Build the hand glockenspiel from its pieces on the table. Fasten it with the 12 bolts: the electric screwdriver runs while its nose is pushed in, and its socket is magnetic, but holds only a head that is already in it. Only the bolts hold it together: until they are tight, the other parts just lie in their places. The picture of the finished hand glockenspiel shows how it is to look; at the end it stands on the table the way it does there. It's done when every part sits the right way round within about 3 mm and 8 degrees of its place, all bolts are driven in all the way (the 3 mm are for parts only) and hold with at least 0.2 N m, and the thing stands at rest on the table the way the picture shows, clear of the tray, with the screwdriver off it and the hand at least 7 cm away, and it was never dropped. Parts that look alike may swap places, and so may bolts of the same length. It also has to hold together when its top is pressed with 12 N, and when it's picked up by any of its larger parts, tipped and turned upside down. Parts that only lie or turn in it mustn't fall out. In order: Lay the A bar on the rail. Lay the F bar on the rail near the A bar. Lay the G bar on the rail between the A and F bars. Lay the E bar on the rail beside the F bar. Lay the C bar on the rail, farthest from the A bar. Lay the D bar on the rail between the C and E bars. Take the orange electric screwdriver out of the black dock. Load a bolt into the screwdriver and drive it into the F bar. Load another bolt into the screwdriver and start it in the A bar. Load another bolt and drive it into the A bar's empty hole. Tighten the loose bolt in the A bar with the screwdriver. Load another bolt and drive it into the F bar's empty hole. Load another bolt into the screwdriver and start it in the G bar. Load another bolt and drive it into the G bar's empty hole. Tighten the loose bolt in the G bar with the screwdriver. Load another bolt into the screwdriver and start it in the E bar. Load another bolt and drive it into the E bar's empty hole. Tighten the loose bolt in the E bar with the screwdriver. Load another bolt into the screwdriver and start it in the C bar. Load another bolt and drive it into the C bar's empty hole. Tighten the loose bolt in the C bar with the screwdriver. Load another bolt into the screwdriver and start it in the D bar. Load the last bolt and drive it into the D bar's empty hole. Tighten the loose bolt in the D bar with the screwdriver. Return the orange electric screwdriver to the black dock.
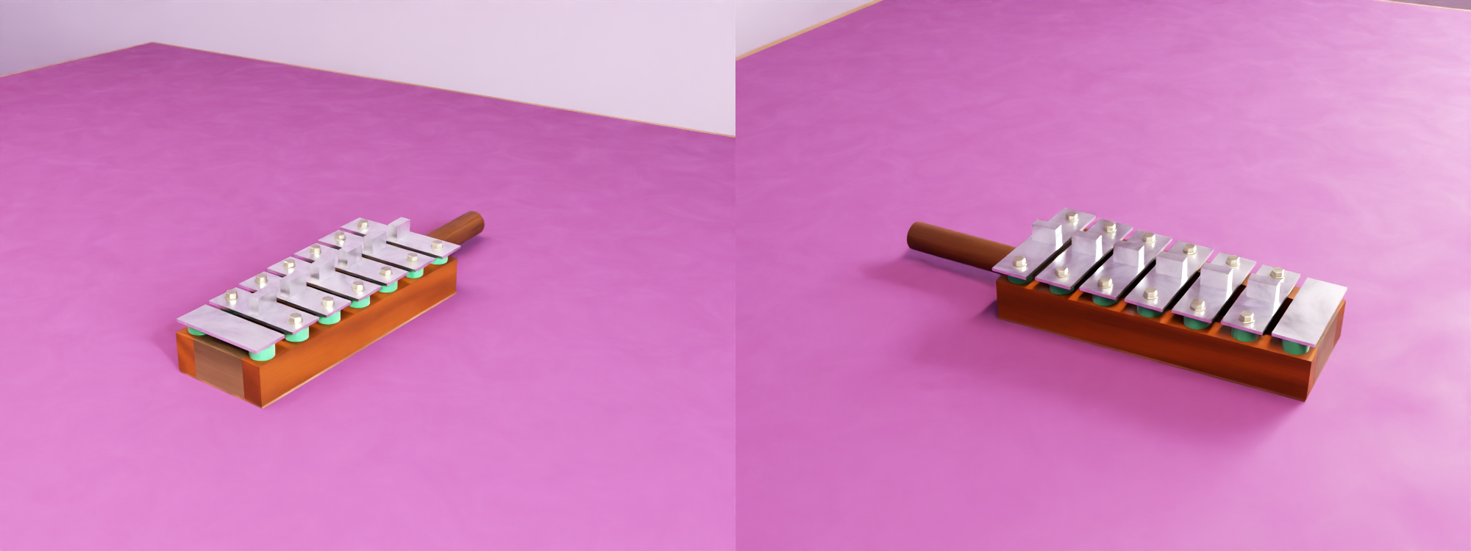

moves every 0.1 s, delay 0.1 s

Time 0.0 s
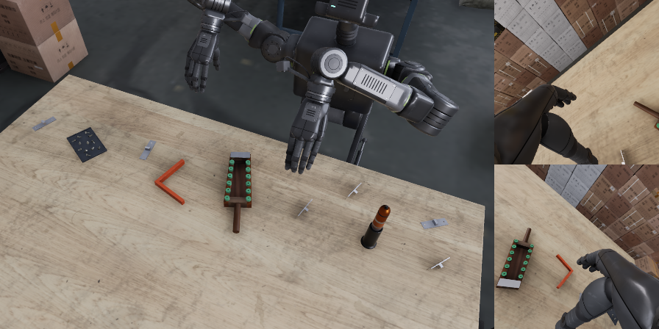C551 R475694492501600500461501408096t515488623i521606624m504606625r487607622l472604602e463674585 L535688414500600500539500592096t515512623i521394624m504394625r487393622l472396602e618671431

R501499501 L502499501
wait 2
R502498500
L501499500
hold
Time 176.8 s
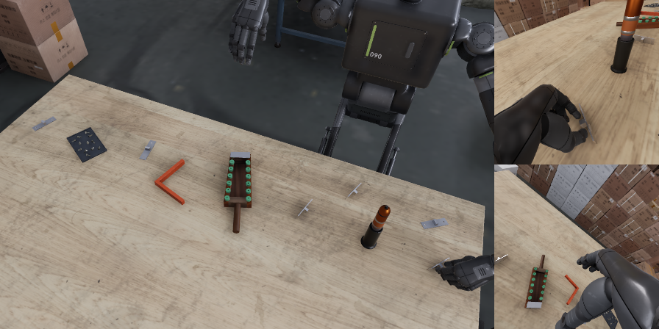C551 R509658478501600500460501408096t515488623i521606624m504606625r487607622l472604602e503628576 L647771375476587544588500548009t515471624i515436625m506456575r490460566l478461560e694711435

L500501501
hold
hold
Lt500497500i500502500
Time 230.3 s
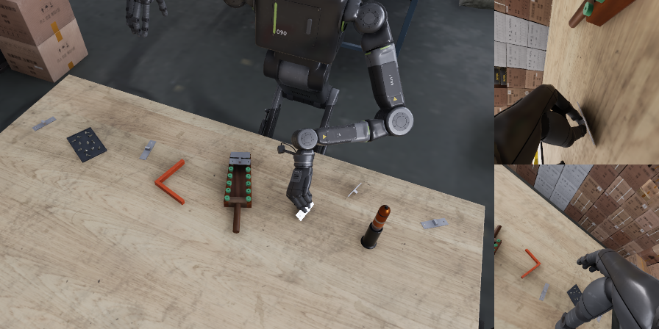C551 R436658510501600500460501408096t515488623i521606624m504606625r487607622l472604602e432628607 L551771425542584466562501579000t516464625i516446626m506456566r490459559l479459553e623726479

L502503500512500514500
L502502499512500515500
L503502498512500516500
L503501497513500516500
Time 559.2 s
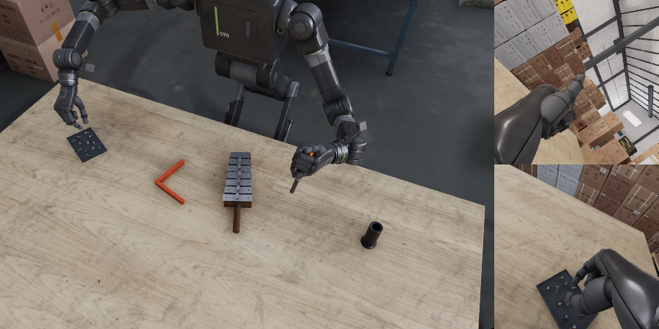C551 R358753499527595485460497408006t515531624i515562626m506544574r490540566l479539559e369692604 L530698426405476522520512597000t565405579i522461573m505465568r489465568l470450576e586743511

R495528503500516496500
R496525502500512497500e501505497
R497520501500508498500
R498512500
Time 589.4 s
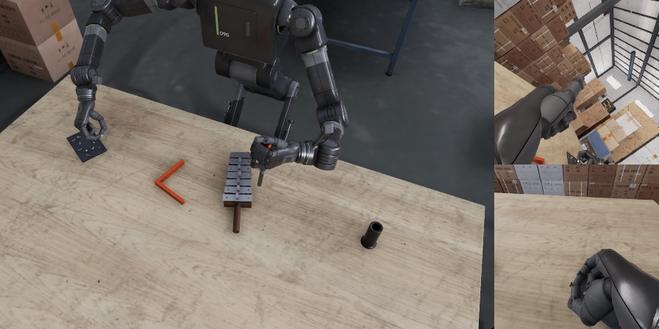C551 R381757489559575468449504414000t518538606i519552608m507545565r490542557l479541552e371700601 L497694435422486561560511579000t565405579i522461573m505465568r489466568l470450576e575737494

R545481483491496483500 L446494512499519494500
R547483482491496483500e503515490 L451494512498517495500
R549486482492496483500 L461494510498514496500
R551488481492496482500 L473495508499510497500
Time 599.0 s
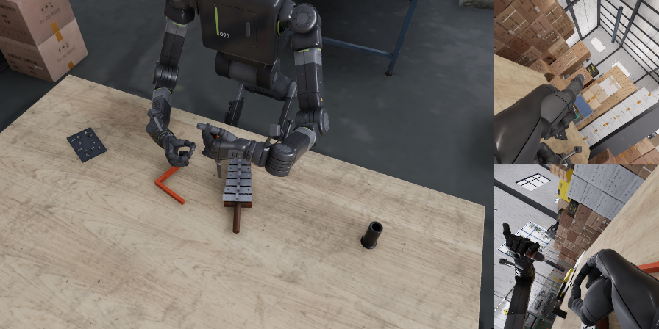C551 R462740457593477472471497404000t518538606i519552608m507545565r490542557l479541552e422752571 L475692443443493582582507557000t565405579i522461573m505465568r489466568l470450576e556729480

L481494535500514500500
L477495542500516500500
L475496544499517501500
L476498542499516501500e480501502
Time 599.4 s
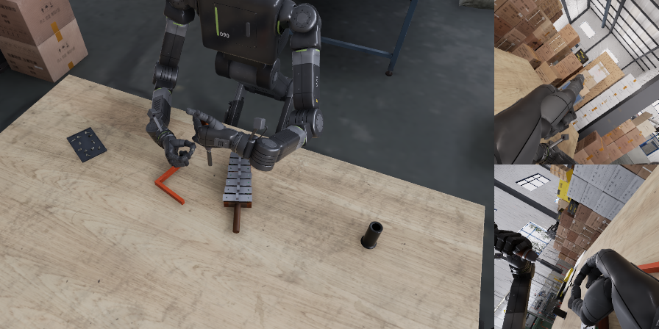C551 R462740457593477472471497404000t518538606i519552608m507545565r490542557l479541552e422752571 L468690457461492592591507540000t565405579i522461573m505465568r489466568l470450576e549730481

Re496498500 L479501536499514501500
L483504528500511500500
L489507518500507500500
L495507511
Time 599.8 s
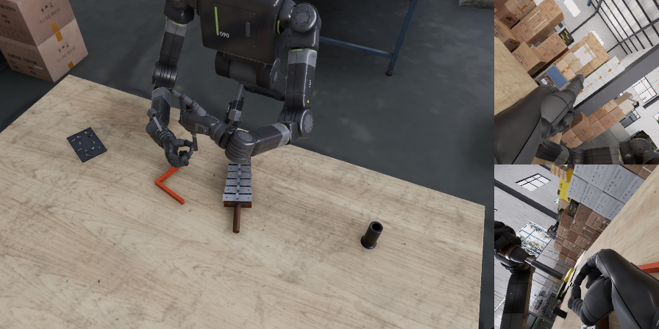C551 R462740457593477472471497404000t518538606i519552608m507545565r490542557l479541552e421751571 L461691471478491597597508523000t565405579i522461573m505465568r489466568l470450576e542731482

L499506505499501500500
R501498501 L500503503m500499496
hold
hold
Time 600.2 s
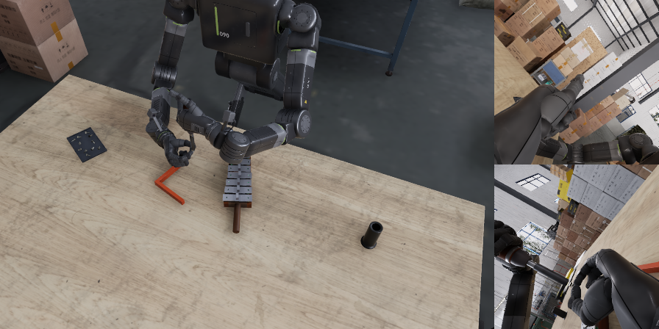C551 R462740457593477472471497404000t518538606i519552608m507545565r490542557l479541552e421751571 L460694473480491598597509521000t565405579i522461573m505465568r489466568l470450576e542732483

hold
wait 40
R501499501500498500500
R502499501500492500500
R503499501500486500500
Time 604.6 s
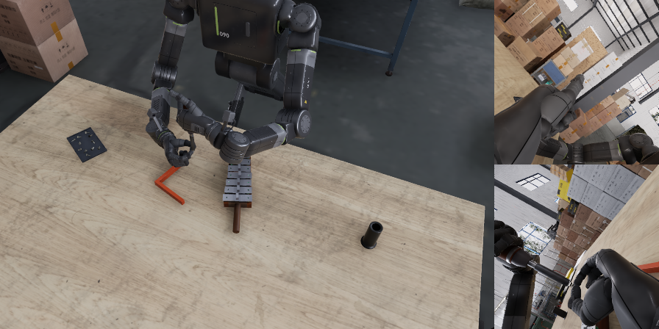C551 R463740457594477474473497404000t518538606i519552608m507545565r490542557l479541552e420751570 L460694473480491598597509521000t565405579i522461573m505465568r489466568l470450576e542732483

R502499500500482501500 L500499501
R501500499500481501500
R500499498500481501500
R501498498500481500500
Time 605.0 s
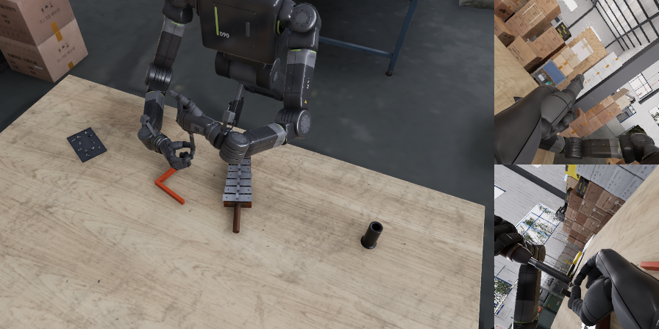C551 R463740458597477498497497400000t518538606i519552608m507545565r490542557l479541552e416746559 L460694473480491598597509521000t565405579i522461573m505465568r489466568l470450576e542732483

R501497498500482500500
R501497498500483501500
R500497500500489501500
hold
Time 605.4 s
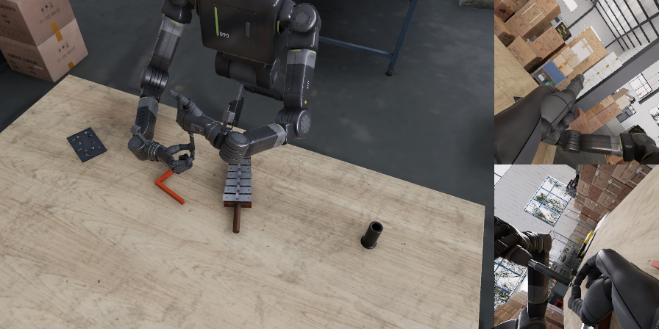C551 R464740458595477521521498402000t518538606i519552608m507545565r490542557l479541552e416739547 L460694473480491598597509521000t565405579i522461573m505465568r489466568l470450576e542732483

R500498502
R499497501
R500497501
R500497500500501500500
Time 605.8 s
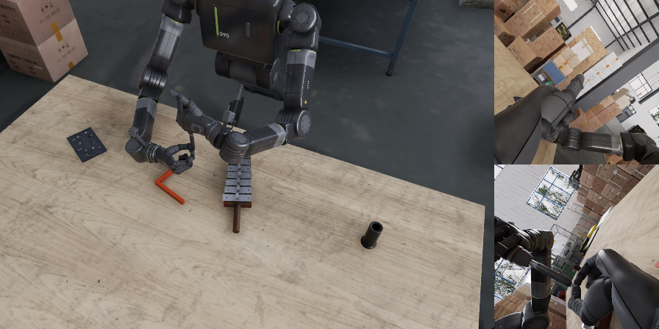C551 R463739458595478523523498403000t518538606i519552608m507545565r490542557l479541552e415739547 L460694473480491598597509521000t565405579i522461573m505465568r489466568l470450576e542732483

R501498501500504500500
R500498502500508500500t500504498
R500498502500510500500
R500498502500510500500
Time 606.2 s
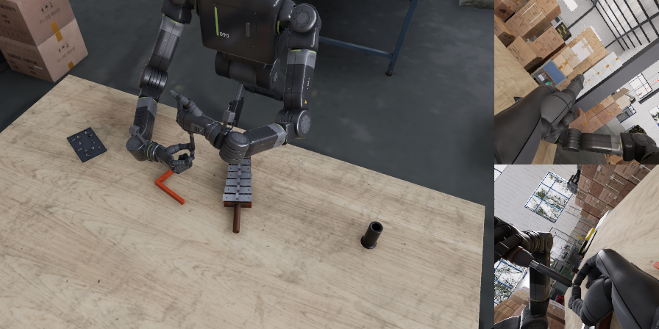C551 R463739458596478516516498401000t517538606i519552608m507545565r490542557l479541552e415742552 L460694473480492598597509521000t565405579i522461573m505465568r489466568l470450576e542732483

R500499502500510500500e498507516
R500500501500510500500
R501500501500510500500
R501499501500510500500
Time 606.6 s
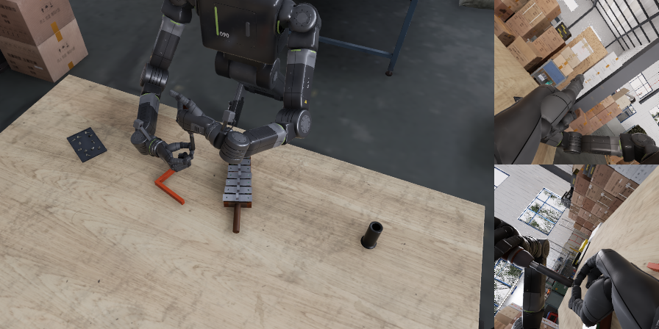C551 R463739457597478502502498400000t517538606i519552608m507545565r490542557l479541552e415745559 L460694473480492598597508521000t565405579i522461573m505465568r489466568l470450576e542732483

R501499502499510500500
R500499502499510500500
R501499501500510500500
R501499501500510500500
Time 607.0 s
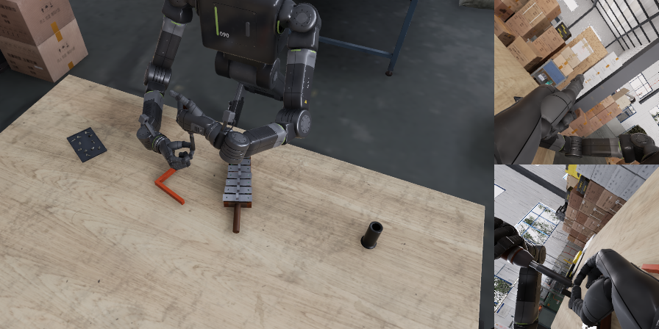C551 R463739457597478489488497401000t517538606i519552608m507545565r490542557l479541552e417748565 L460694473480492598597509521000t565405579i522461573m505465568r489466568l470450575e542732483

R501499502500510500500
R501498503500510500500
R500498503500510500500
R500498502500510500500
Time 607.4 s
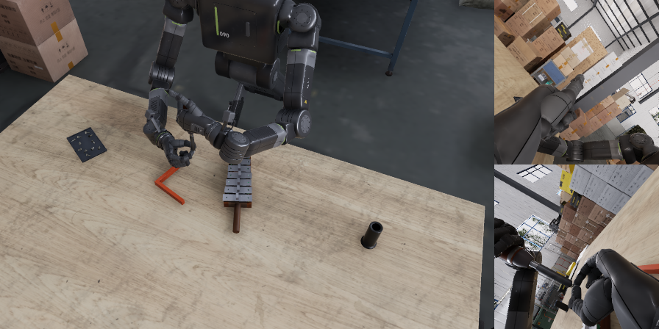C551 R463739457594478475474497403000t517538606i519552608m507545565r490542557l479541552e420751571 L460694473480491598597509521000t565405579i522461573m505465568r489466568l470450575e542732483

R500498501499510500500
R500498501499510500500
R500498502500510500500
R501499502500509500500
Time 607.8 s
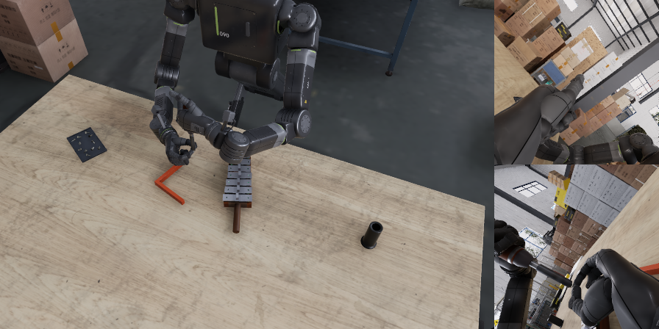C551 R463739456590478462461497408000t517538606i519552608m507545565r490542557l479541552e425753575 L460694473480492598597509521000t565405579i522461573m505465568r489466568l470450575e542732483

R501499502500510500500
R501498501500510500500
R501498502500510500500t501504498
R501498502499510500500
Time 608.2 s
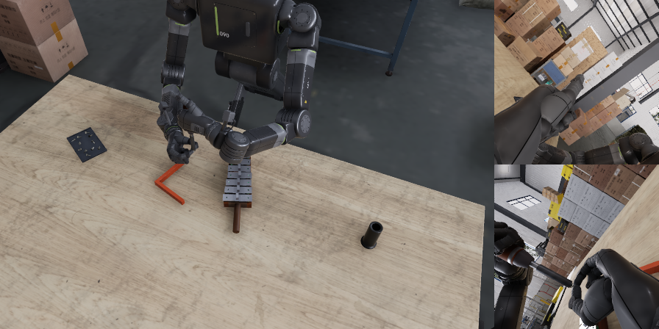C551 R463739456584478450448497414000t517538606i519552608m507545565r490542557l479541552e431755579 L460694473480492598597509521000t565405579i522461573m505465568r489466568l470450575e542732483

R502499503499510500500
R501499503500510500500
R501499502500509500500
R499498502499510500500
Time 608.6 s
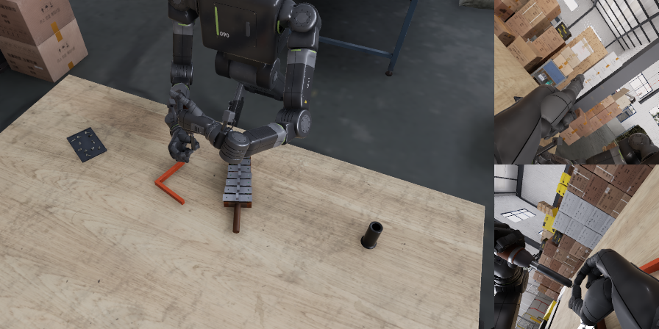C551 R463739457576478439437497422000t517538606i519552608m507545565r490542557l479541552e440757582 L460694473480492598597508521000t565405579i522461573m505465568r489466568l470450575e542732483

R500499501499510500500
R500499501500509500500
R501498501
R501498501500502500500
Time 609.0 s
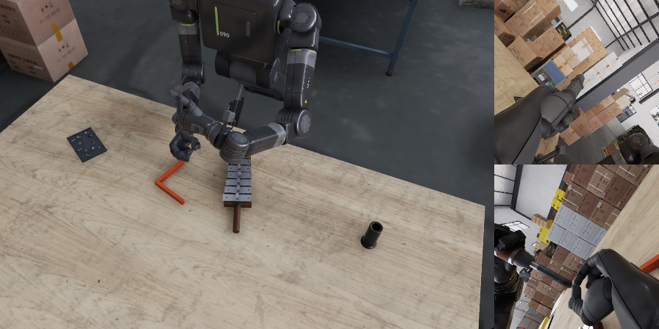C551 R462739456568478430428496431000t517538606i519552608m507545565r490542557l479541552e451757584 L460694473480492598597509521000t565405579i522461573m505465568r489466568l470450575e542732483

R500499501
R500501501500499500500
R500502500500492500500e474500496
R499503499500485499500 Lm500499496
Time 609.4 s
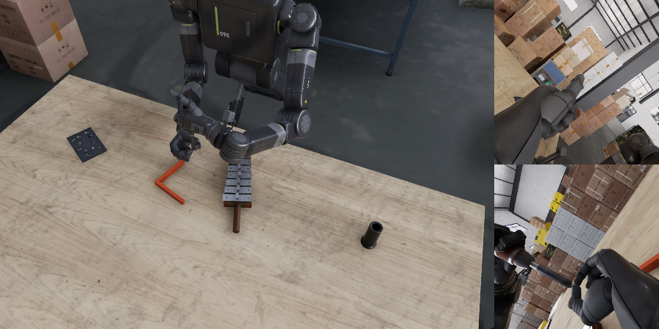C551 R462739456569478431428496430000t518538606i519552608m507545565r490542557l479541552e448758584 L460694473480492598597508521000t565405579i522461573m505465568r489466567l470450575e542732483

R497504498500481500500
R498504499500480500500
R499504499500480500500
R499504500501482500500e467490482
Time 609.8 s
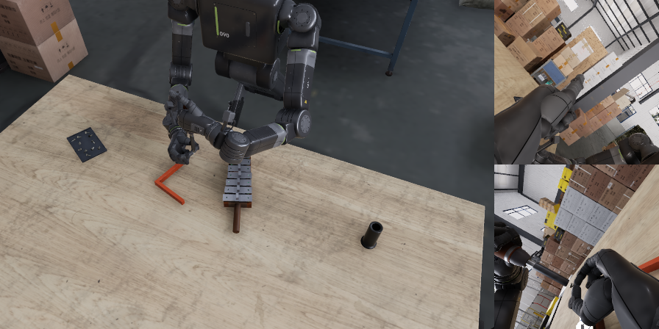C551 R463741456584478451449497414000t518538606i519552608m507545565r490542557l479541552e431755577 L460694473480491598597508521000t565405579i522461573m505465568r489466567l470450575e542732483

R500502501501489500500t501504498
hold
hold
hold
